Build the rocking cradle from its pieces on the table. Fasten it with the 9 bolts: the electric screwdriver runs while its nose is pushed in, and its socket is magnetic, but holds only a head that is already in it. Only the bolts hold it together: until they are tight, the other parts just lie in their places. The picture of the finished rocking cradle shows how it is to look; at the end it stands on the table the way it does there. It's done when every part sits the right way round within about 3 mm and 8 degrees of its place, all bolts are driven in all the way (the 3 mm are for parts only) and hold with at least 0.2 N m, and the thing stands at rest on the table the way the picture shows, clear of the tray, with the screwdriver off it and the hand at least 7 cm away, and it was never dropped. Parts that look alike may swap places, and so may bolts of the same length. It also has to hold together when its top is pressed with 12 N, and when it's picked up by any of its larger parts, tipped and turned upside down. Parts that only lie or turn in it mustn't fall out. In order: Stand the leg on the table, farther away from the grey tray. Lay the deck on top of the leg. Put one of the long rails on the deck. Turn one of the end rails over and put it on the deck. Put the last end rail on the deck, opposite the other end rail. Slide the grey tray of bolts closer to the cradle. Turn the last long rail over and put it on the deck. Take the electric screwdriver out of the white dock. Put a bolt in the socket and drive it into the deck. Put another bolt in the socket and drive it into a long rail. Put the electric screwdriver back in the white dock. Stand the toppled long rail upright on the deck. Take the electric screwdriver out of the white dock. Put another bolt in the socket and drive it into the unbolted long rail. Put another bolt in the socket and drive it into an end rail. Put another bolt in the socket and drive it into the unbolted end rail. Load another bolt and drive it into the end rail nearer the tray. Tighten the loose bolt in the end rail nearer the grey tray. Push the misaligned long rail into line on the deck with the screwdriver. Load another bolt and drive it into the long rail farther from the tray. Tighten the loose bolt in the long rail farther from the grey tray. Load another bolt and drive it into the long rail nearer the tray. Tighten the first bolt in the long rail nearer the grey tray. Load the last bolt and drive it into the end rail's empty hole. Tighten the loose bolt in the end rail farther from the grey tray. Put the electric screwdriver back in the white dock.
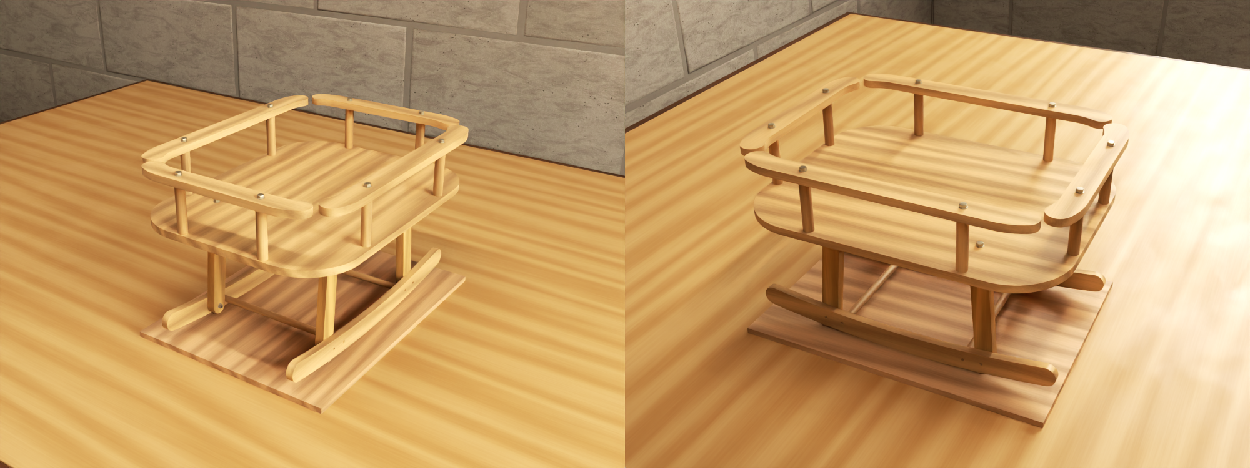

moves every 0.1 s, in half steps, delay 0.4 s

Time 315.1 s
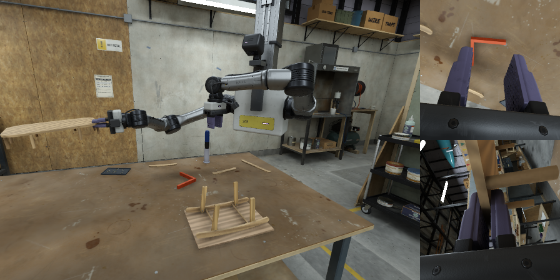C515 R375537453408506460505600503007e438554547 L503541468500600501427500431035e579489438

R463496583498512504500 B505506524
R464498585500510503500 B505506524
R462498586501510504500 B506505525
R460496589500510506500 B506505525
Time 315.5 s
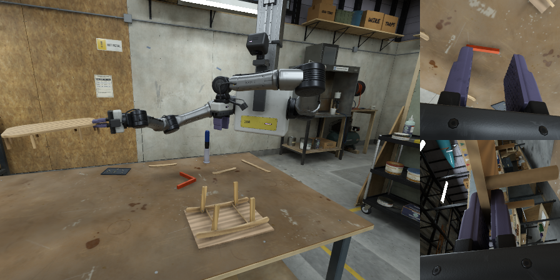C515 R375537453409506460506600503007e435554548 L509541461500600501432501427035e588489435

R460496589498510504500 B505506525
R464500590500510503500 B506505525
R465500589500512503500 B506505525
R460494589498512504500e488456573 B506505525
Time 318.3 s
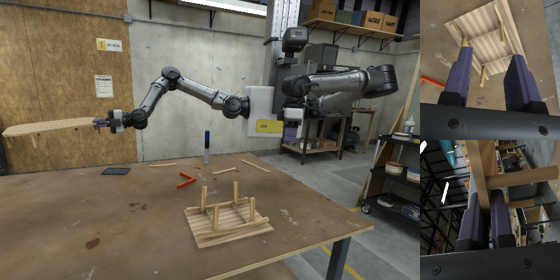C515 R375537454408505461505600503007e442487533 L568541418500600501475501403035e648489433

R486498540498504504500 B503501511
R486498540498504504500 B503501510
R487498536500506503500 B503501510
R489498529 B502501509
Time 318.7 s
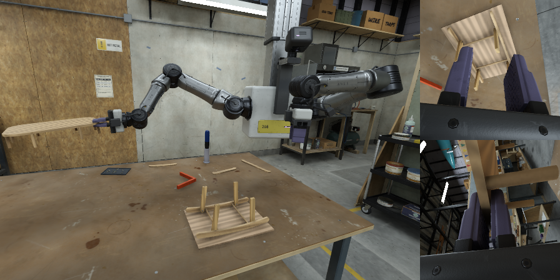C515 R375537454408506460505600503007e444483529 L573541416500600501479501402035e653489434

R490498525500504506500 B502501508
R490496525 B502500507
R492496518500502503500 B502500506
R494496514 B501501504
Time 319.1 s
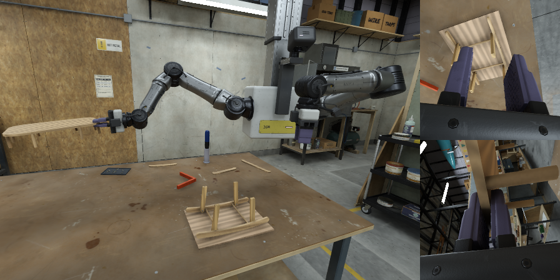C515 R374537455408506460505600503007e446481527 L578541414500600501482501402035e657489435

R497498511 B501500503
R497500508498502504500 B501500502
R494496503
hold
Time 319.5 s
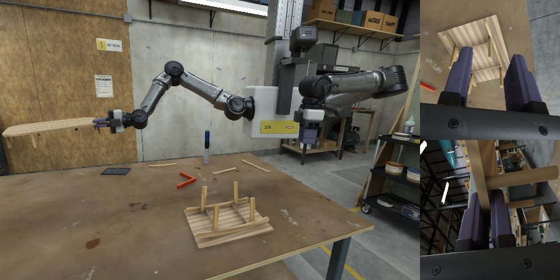C515 R375537454408506461505600503007e448481525 L581541413500600501485501401035e659489436

R501498501
hold
hold
hold
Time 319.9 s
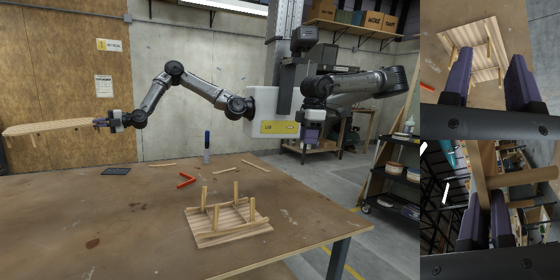C515 R375537454408506461505600502007e448480524 L582541413500600501485501401035e660489436

hold
hold
hold
hold
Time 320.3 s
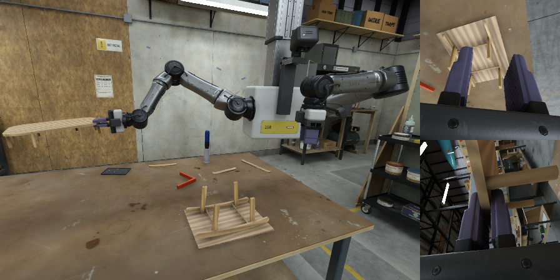C515 R375537454408506461505600502007e448480524 L582541413500600501485501401035e660489436

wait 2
R500500500
R500506500 L500508500
R499514499e500518500 L500518500e500518500
R499524499e501528501 L500528500
R500534500e501538501 L500534500e499538501
R499540501e501544501 L499542499e500544500
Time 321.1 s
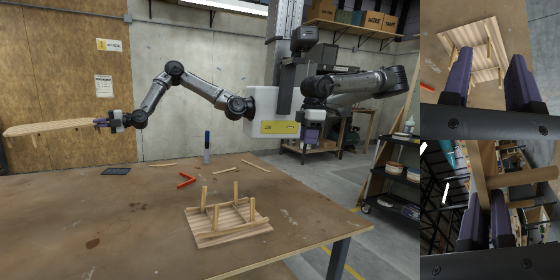C515 R375537454408506461505600503007e448480524 L582541413500600501485501401035e660489436

R500550500e501554501 L499552499e500554500
R499556499e501560501 L499558501e500560500
R499562499e501568501 L499564501e500566503
R499568499e504574502 L500570500e498570504
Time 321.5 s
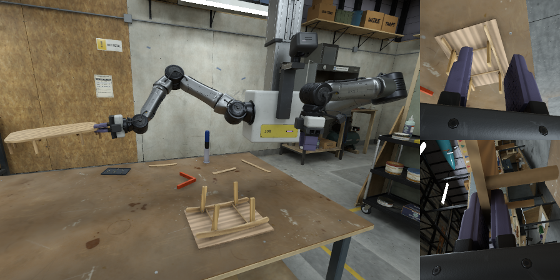C515 R375544454408506461505600503007e448486524 L582548413500600501485501401035e660495436

R499570501e508578500 L500574500e498576507
R499572501e513580499 L499574499e498578510
R500572500e517582498 L499574499e497580514
R499572499e523582498 L500572500e496580517
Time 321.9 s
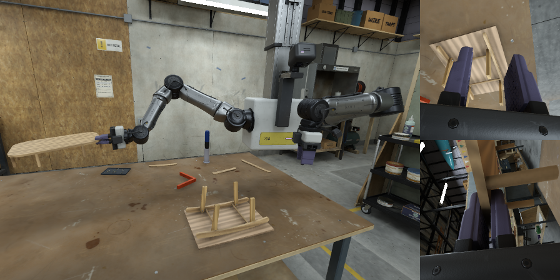C515 R375557454408506461505600503007e447498524 L582561413500600501485501401035e660507435

R499568499e527582497 L500570500e495578521
R500564500e531578496 L500566500e495572524
R500558500e534574496 L499562501e493568525
R497552500e538568495 L499554501e493562528
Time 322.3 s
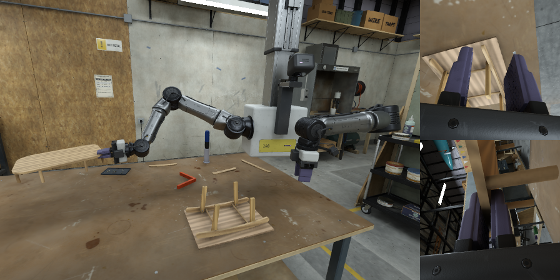C515 R375572455408506461505600503007e445513525 L582575413500600501485501401035e660523434

R499546499e540562493 L499546499e492554529
R500538500e540554493 L499538499e493546531
R500528500e540544493 L499530499e493538531
R499516499e538534495 L500520500e495528529
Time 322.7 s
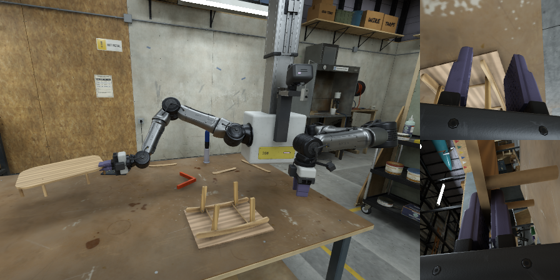C515 R375588454408506461505600502007e443528525 L582592413500600501485501401035e661537432

R499506499e536524494 L500510500e493516528
Re531514496 Le495508524
Re526510495 Le495506521
R497496500e523508495 Le495504518
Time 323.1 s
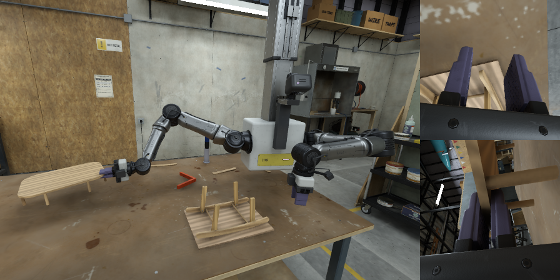C515 R375596454408506461506600503007e444536525 L582599413500600501485501401035e661546433

Re519510497
hold
hold
hold
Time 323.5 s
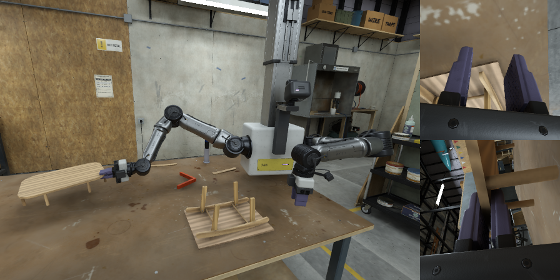C515 R375596454408506461505600503007e446538525 L582600413500600500485500401035e660547434

hold
hold
hold
hold
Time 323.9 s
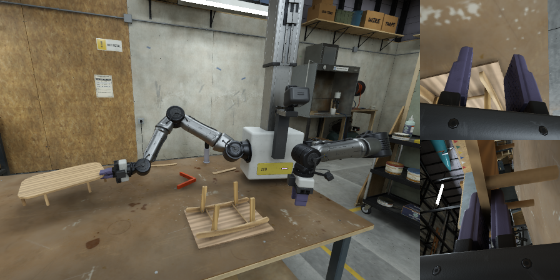C515 R375596455408506461505600503007e448539524 L582600413500600501485501401035e660549436

hold
hold
hold
hold
hold
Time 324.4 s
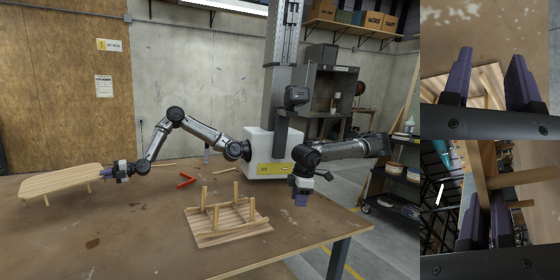C515 R375596455408506461505600503007e448539524 L582600413500600501485501401035e660549436

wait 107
R492498494
R478502479
R465504465498498504500
R458504454498496504500
R455504451
R455506454500498506500
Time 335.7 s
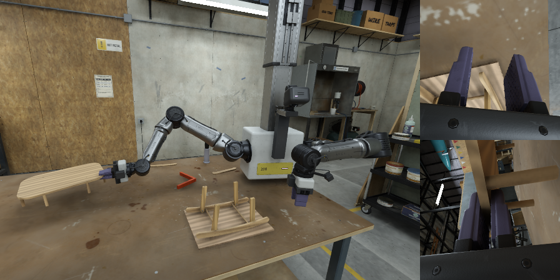C515 R374596454408506461505600503007e448539524 L582600413500600501485501401035e660549436

R455506454
R457504456498498504500
R459504456498498504500
R462506459
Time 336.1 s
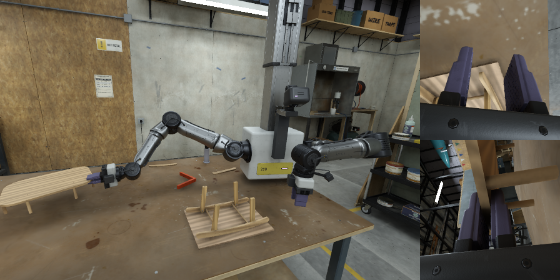C515 R365598444409506459505600502007e444546518 L582600413500600501485501401035e660549436

R461506460500498503500
R461504460
R463502463498498504500
R467504468
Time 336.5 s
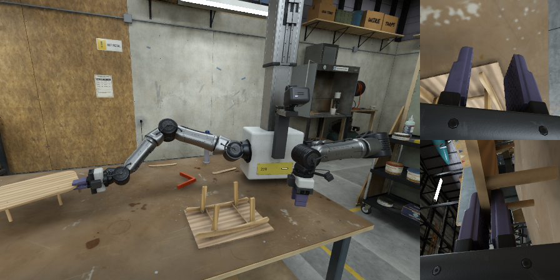C515 R356600435410505457504600502007e440555511 L582600413500600501485501401035e660549436

R467506470
R467508473500500506500
R468506475
R473504479
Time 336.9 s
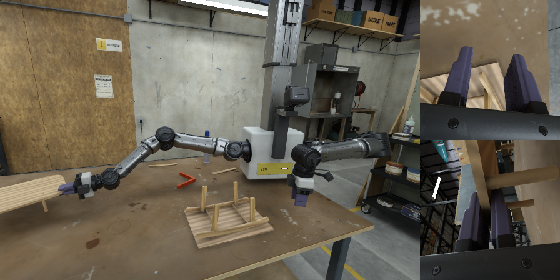C515 R349601427411505455505600503007e438565503 L582600413500600501485501401035e660549436

R475504482
R477502486
R478502488
R479500486
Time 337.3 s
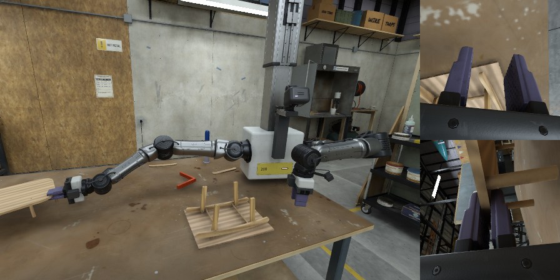C515 R341603421411504455504600503007e437575496 L582600413500600501485501401035e660549436

R482502489
R485500492
R486498491
R486498491
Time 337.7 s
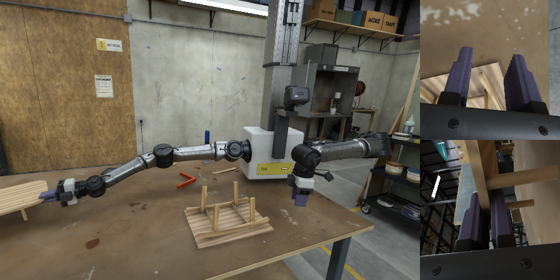C515 R336604418411504455503600503007e438585490 L582600413500600501485501401035e660549436

R490500493
hold
hold
hold
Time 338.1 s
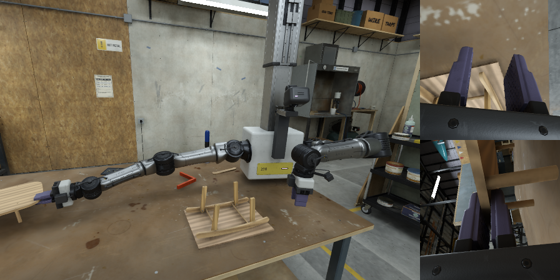C515 R333605417411504455503600503007e441591482 L582600413500600501485501401035e660549436

hold
hold
hold
hold
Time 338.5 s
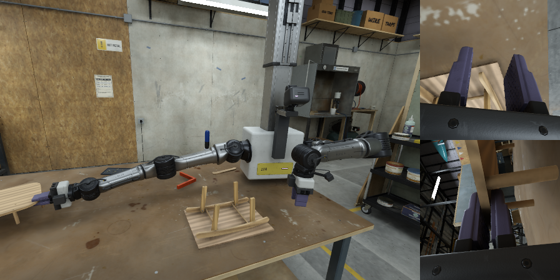C515 R332606416411504455503600503007e443594476 L582600413500600501485501401035e660549436

hold
hold
hold
hold
hold
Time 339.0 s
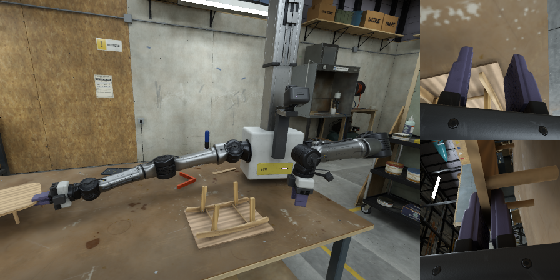C515 R332606416411504455503600503007e443594477 L582600413500600501485501401035e660549436

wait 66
R501498499
R501506499499500501500
R501512499
R503514500
R501512501
R497506506
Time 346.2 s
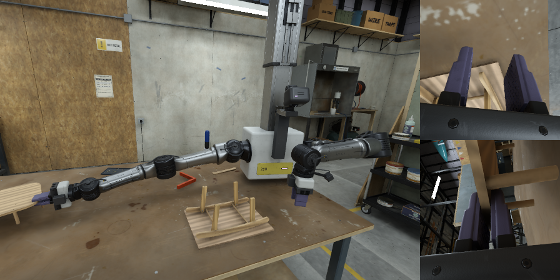C515 R332606416411504455504600503007e443594477 L582600413500600501485501401035e660549436

R495504507
R495500510500502503500
R494498511
R492496515500502503500
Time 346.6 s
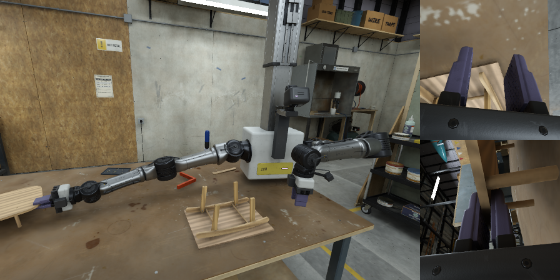C515 R332610416411505455504600502007e443596476 L582600413500600501485501401035e660549436

R494496514500504503500
R491496517
R491496517500504503500
R492496515
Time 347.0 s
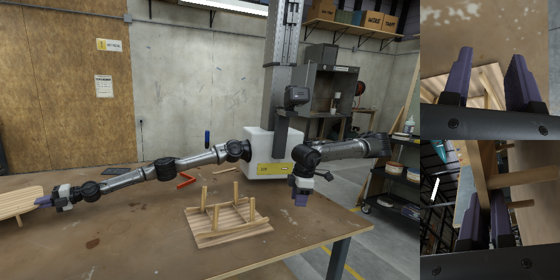C515 R331610418411505455505600502007e444596476 L582600413500600501485501401035e660549436

R492496515498504504500
R492496518498504504500e492498521
R492496524500506503500 Le497494503
R489498529500506503500
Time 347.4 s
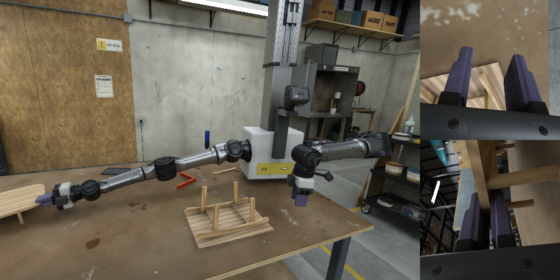C515 R329610422410505457505600503007e443596476 L582600413500600501485501401035e660549436

R487496533500508503500
R486498535500508503500
R484496542500510503500
R481494547500512503500
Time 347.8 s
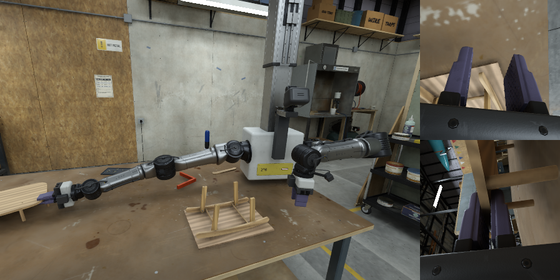C515 R328610426408505461505600502007e442596479 L582600413500600500485500401035e660549436

R481496547500512503500
R483498546501512504500
R484500542501510504500
R484498545500512503500
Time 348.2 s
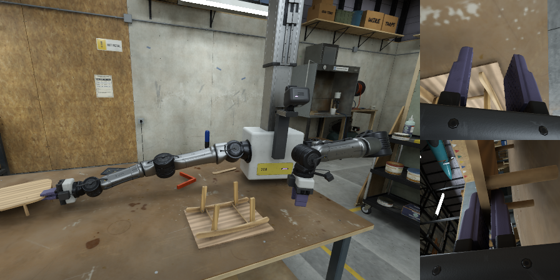C515 R324611435406505466505600501007e441595483 L582600413500600501485501401035e660548436

R485498543500510503500e500504506
R485496546500510503500e493496522
R488494543500508503500e490488534
R493496534500506503500
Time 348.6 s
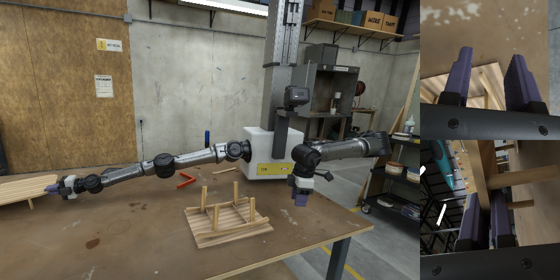C515 R321611445404505474505600502007e441595483 L582600413500600501485501401035e660548436

R496496522
R498498507
R500496500
hold
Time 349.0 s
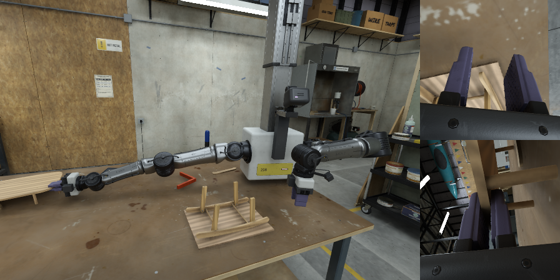C515 R318611454402505480505600501007e440595487 L582600413500600501485501401035e660549436

hold
hold
hold
hold
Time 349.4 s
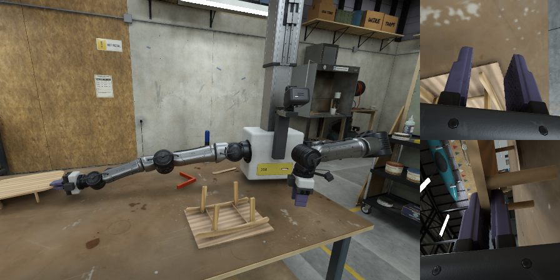C515 R318611456402505481505600501007e439592490 L582600413500600501485501401035e660548436

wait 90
R501496504
R501496507
R501496507
R503498506
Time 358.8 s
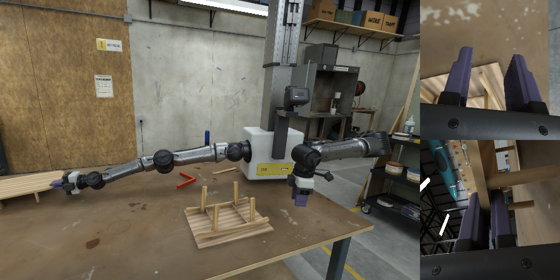C515 R318611456402505480505600501007e439592490 L582600413500600501485501401035e660548436

R504496507501500501500
R502496509
R501496510
R502498509
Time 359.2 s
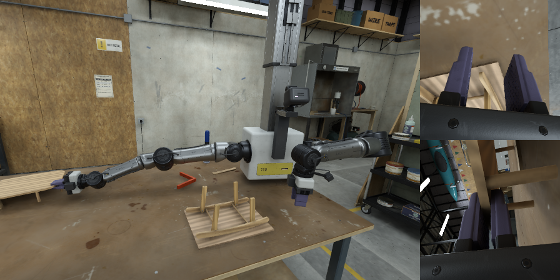C515 R319611457402505480505600501007e438589492 L582600413500600501485501401035e660548436

R507498510
R509500516
R509500519501502501500
R508500520501504501500
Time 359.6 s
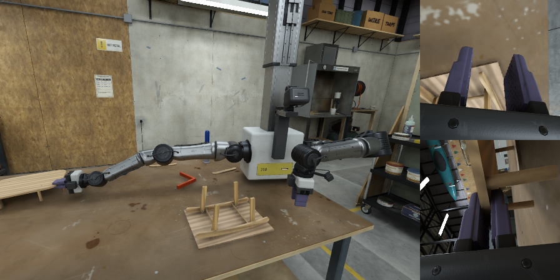C515 R319610458402506480506600501007e438584493 L582600413500600501485501401035e660548436

R509498516501508501500
R512498513501510501500e505470493
R517498509499510501500
R521498505500512503500
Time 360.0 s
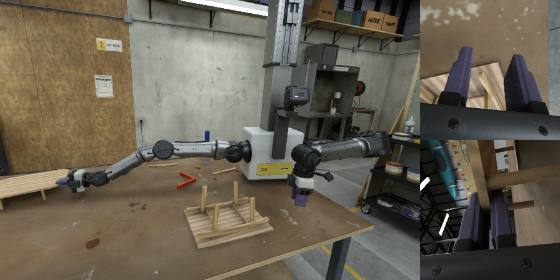C515 R321611461402506480506600501007e438577494 L582600413500600501485501401035e660548436

R521498497501512501500
R523496490501512501500
R525496485500514503500
R526498481500514503500
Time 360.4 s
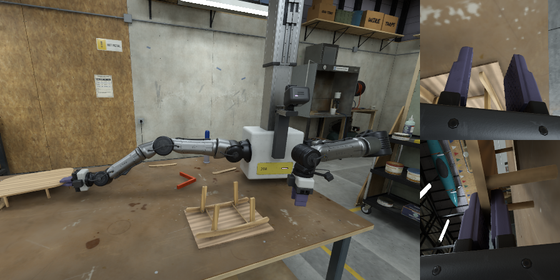C515 R324611464401506486506600501007e438571494 L582600413500600501485501401035e660548436

R531498477500514503500
R537498472501514501500
R539496469501514501500
R542496469500512503500
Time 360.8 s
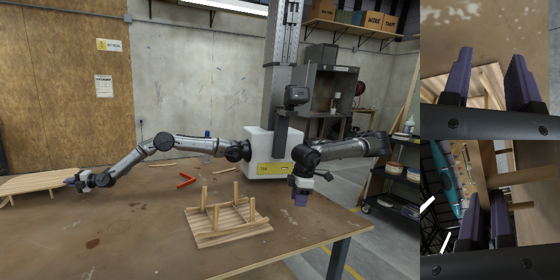C515 R329610463400506496506600500007e439566492 L582600413500600501485501401035e660548436

R545498472500510503500e506484489
R549500474500510503500
R552500477500510503500
R553500481500506503500
